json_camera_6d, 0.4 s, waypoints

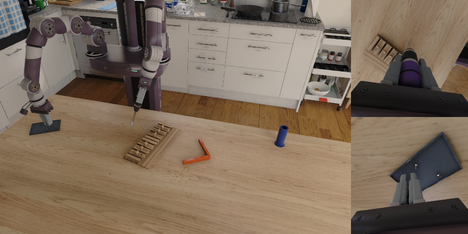R -659 26 1390, 7 78 63, -97 -10 24, 7. L -163 -88 1236, -33 79 52, 2 -54 84, 36. Base. Camera 876, 0 -81 -58
{"right": {"position": [-0.659, 0.026, 1.390], "rotation": [-0.249, 0.621, -0.743, -0.966, -0.103, 0.237], "gripper": 0.007}, "left": {"position": [-0.163, -0.088, 1.236], "rotation": [-0.945, -0.283, -0.162, 0.019, -0.543, 0.839], "gripper": 0.036}, "base": [0.000, 0.000, 0.000]}

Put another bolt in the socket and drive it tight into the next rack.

{"right": {"position": [-0.673, 0.034, 1.400], "rotation": [-0.256, 0.617, -0.744, -0.964, -0.112, 0.239], "gripper": 0.009}, "left": {"position": [-0.123, -0.088, 1.228], "rotation": [-0.963, 0.004, -0.268, -0.221, -0.577, 0.786], "gripper": 0.026}, "base": [0.000, 0.000, 0.000]}
